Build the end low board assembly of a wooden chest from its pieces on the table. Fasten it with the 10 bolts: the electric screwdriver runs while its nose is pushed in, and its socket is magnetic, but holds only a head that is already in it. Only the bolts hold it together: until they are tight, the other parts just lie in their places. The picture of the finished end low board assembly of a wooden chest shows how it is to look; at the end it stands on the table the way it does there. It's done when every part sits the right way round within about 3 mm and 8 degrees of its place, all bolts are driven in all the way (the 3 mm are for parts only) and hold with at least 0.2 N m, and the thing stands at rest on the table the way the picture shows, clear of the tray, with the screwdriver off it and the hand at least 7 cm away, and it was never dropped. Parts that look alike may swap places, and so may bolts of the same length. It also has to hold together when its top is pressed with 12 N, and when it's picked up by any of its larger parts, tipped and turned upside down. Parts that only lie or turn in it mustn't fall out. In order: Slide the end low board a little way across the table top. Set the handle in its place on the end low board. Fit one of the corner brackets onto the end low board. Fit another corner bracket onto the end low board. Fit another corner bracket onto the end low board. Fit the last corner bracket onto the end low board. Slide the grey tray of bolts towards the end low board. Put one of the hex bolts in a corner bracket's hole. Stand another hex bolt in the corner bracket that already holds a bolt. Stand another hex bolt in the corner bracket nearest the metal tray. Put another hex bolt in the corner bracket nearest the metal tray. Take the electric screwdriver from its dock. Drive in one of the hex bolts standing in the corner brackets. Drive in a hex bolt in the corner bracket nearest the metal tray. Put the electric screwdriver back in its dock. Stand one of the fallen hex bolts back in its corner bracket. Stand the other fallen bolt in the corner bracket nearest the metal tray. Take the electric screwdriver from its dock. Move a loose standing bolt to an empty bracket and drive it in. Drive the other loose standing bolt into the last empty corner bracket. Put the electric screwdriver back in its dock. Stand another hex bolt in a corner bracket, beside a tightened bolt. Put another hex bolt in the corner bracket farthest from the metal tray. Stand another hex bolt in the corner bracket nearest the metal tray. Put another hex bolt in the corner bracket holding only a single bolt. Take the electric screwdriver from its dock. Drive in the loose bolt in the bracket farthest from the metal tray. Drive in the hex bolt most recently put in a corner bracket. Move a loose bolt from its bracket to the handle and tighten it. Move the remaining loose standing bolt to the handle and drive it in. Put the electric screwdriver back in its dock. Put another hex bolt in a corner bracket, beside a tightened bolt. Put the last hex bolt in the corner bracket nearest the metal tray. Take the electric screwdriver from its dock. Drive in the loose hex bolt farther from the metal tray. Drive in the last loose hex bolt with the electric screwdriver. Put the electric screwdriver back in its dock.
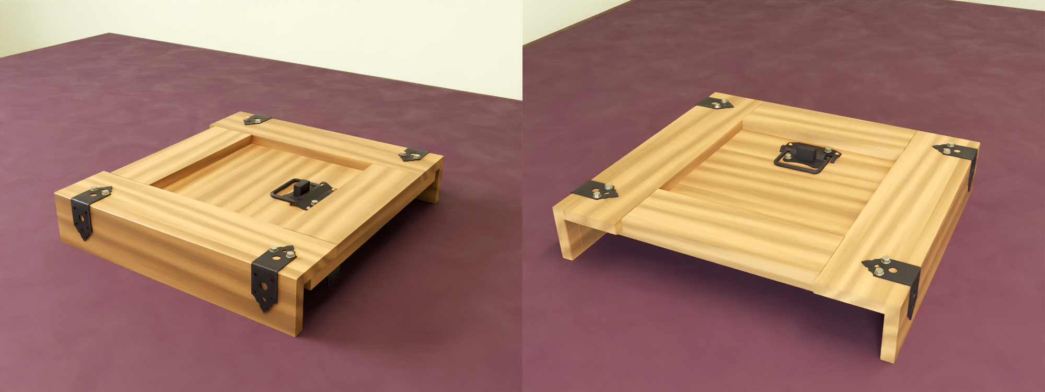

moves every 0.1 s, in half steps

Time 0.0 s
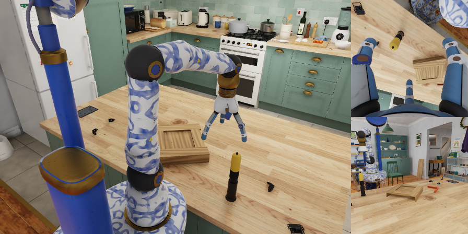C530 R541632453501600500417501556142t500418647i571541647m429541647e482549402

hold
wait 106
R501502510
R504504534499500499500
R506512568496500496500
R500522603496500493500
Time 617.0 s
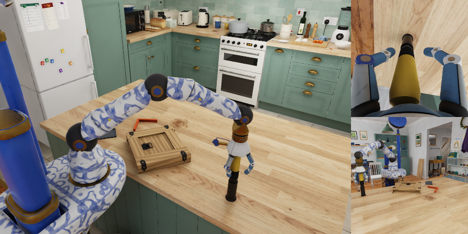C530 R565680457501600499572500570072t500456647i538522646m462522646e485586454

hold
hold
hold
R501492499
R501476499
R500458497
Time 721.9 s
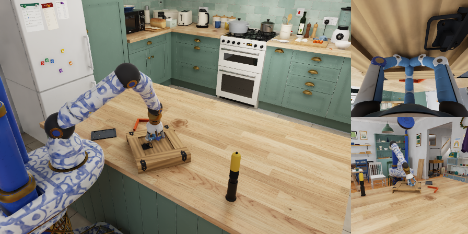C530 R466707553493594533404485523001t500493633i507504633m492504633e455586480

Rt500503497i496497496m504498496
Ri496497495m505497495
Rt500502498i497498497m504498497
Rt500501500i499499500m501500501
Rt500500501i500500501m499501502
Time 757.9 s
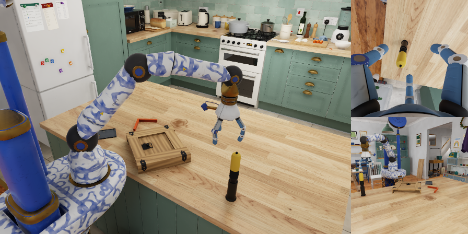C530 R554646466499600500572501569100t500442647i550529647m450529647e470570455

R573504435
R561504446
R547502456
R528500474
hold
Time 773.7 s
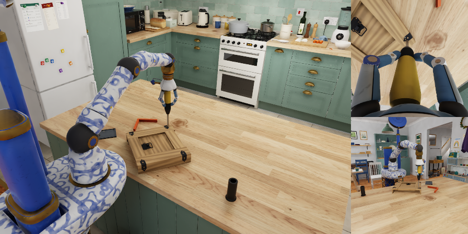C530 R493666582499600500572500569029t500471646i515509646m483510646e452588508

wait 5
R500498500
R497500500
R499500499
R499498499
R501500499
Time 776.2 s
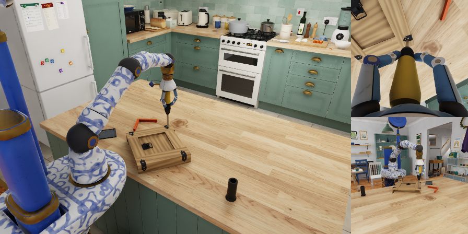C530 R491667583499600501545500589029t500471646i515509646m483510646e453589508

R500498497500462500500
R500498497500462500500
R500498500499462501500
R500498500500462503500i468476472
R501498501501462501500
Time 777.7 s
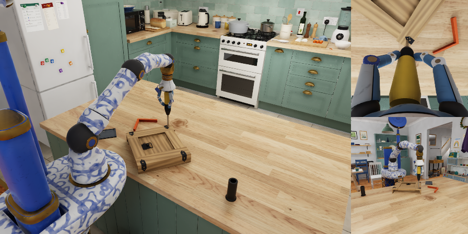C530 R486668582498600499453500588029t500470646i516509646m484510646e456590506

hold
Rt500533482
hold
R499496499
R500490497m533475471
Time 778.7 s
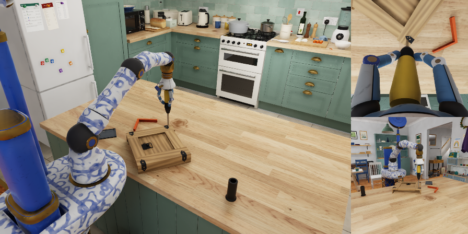C530 R486664582499600500453500588029t500470646i516509646m484510646e456588505

R503490500500514500500
R504494502500526500500
R507494502500536500500
R511498503500542500500
R511498503500548500500
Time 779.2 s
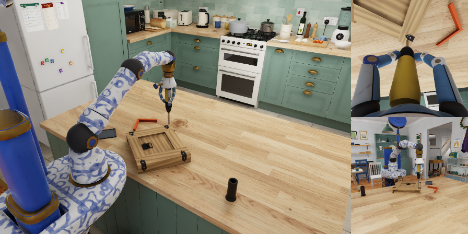C530 R489664583498600500478500598029t500470646i516509646m484510646e456590506

R508498503500546500500m532475471
R510498502501540499500
R507498502501532499500
R506496500500524500500
R503496500500512500500
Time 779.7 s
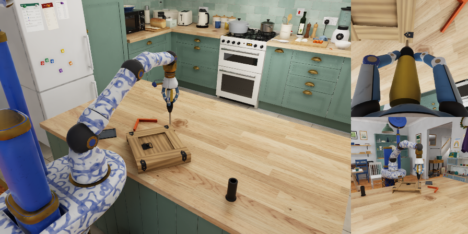C530 R492664584499600501512499599029t500470646i516509646m484510646e455591507

hold
hold
R500496500500500500500
hold
hold
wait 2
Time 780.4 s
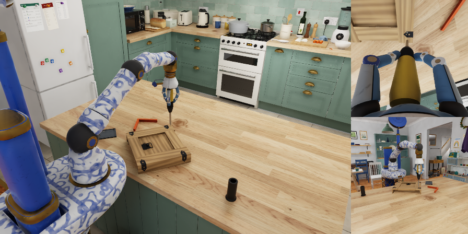C530 R493664584499600501513499599029t500470646i516509646m484510646e455591508

hold
hold
hold
Ri468477473
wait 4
R502496487500502500500
R508494465500508500500
R521494440500512500500
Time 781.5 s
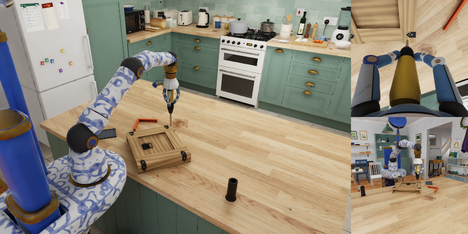C530 R493664581499600501516499599029t500470646i516509646m484510646e455588505

R528496419500516500500
R532498408500518500500
R535496402499518501500
R536494401499518501500m532475472
R537492402499520501500
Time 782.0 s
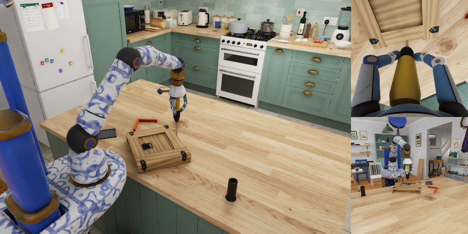C530 R504664554499600502533498594029t500470646i516509646m484510646e456573490

R536492404499520501500
R539494404499520501500i469477473
R537496405499518501500
R536498409497516500500
R528498419497516500500
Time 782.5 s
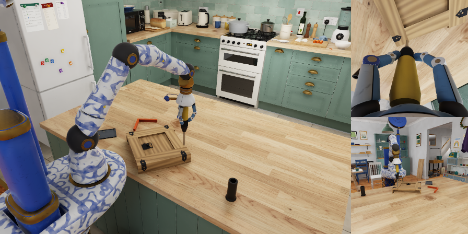C530 R514664529499600502549499587029t500470646i516509646m484510646e456566477

R522498436500512500500
R516498458500508500500
R506498480
hold
hold
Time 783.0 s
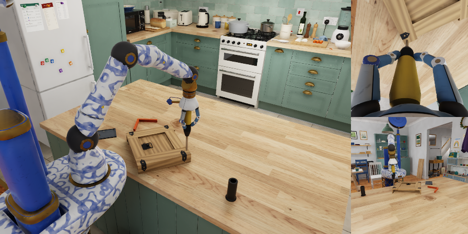C530 R517664522499600502553499585029t500470646i516509646m484510646e456564473

hold
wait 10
Ri469477474
hold
hold
R499496499
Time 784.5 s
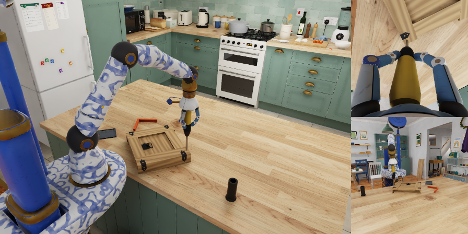C530 R517664522499600502553499585029t500470646i516509646m484510646e456564473

R490496498
R483498499
R483500502
R489500502
R492502500
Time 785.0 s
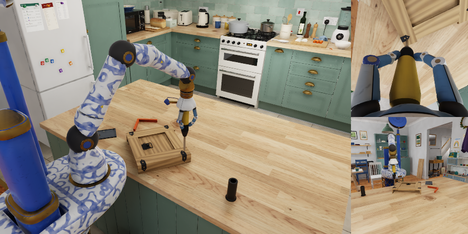C530 R514664522499600502553499585029t500470646i516509646m484510646e454563473

R496504498
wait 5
Rm531475472
hold
hold
Ri470477474
R500498500
hold
hold
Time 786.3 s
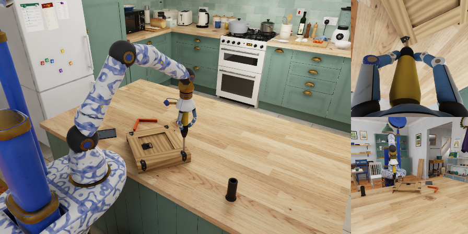C530 R513665522499600502553499585029t500470646i516509646m484510646e455563473

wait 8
R500498500
R500500500
R500502500
hold
R500500500
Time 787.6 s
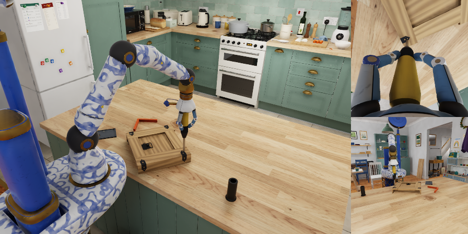C530 R514666522499600502553499585029t500470646i516509646m484510646e455564473

R500502500
R500502500
R499500499
R499498499
hold
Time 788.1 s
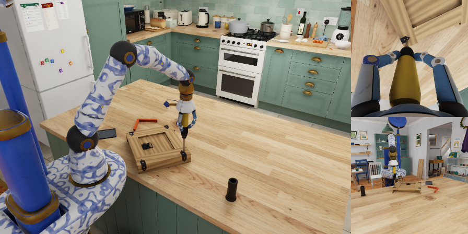C530 R514667522499600502553499585029t500470646i516509646m484510646e455564473

R500498500
hold
Rm531475473
hold
hold
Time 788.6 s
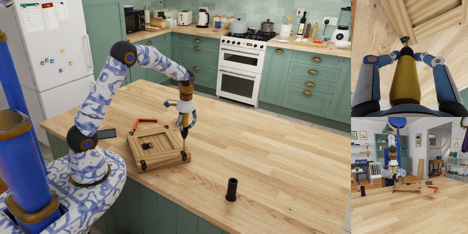C530 R514667522499600502553499585029t500470646i516509646m483510646e455564473

hold
hold
R499498499i470476475
hold
hold
R501500499
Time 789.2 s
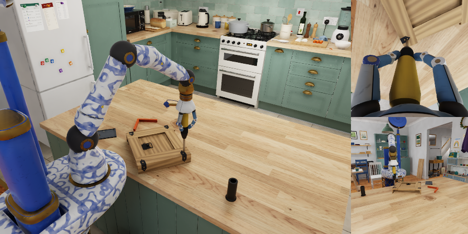C530 R513667522499600502553499585029t500470646i516509646m484510646e455564473

hold
R501498501
hold
hold
R499498501
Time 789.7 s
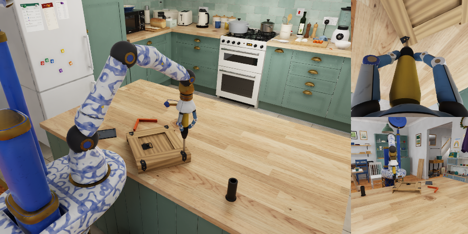C530 R514667522499600502553499585029t500470646i516509646m484510646e456564474

R497498500
hold
R497498497
hold
R500498497
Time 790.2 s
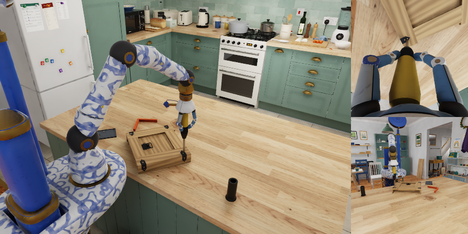C530 R513667522499600502553499585029t500470646i516509646m483510646e455564473

R503498497
R504498499
R503498500
R500498503
Rt500534481
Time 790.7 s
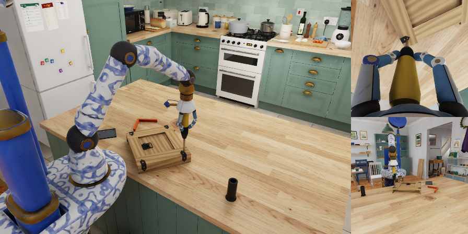C530 R514667522498600502553499585029t500470646i516508646m484509646e456564473

hold
R499498499
hold
hold
hold
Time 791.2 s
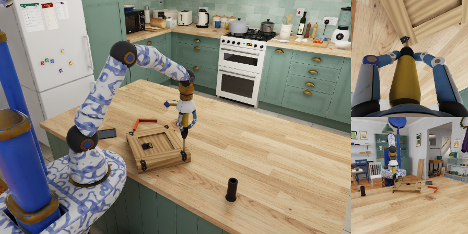C530 R514667522499600502553499585029t500470646i516509646m484510646e455564473

hold
hold
hold
R500500500
R497502500
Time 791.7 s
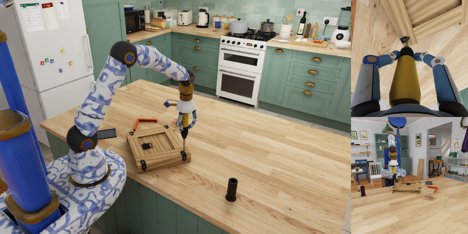C530 R514667522499600502553499585029t500470646i516509646m484510646e455564473

R497504500i471476475
hold
R500504500
hold
hold
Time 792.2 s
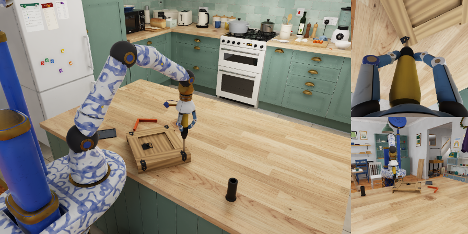C530 R513668522499600502553499585029t500470646i516509646m484510646e455564474

R499504499
hold
R499504499
R501504499
hold
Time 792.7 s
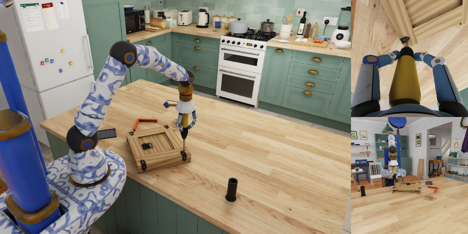C530 R513668522499600502553499585029t500470646i516509646m484510646e455564473

hold
R501506501
hold
R499504501
hold
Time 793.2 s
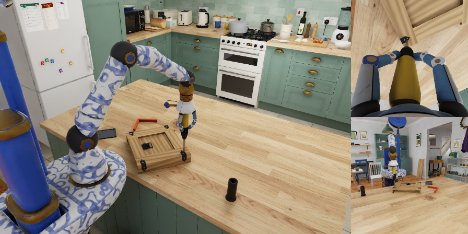C530 R514668522499600502553499585029t500470646i516508646m484510646e456564474

Rm530475474
hold
R499504499
hold
R500506500
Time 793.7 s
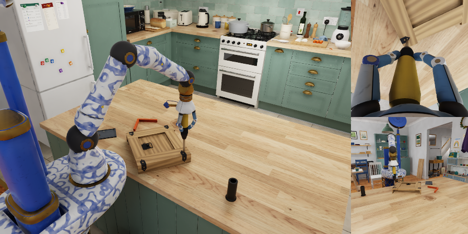C530 R513668522499600502553499585029t500470646i516508646m484510646e455564474

hold
R500504500
hold
hold
hold
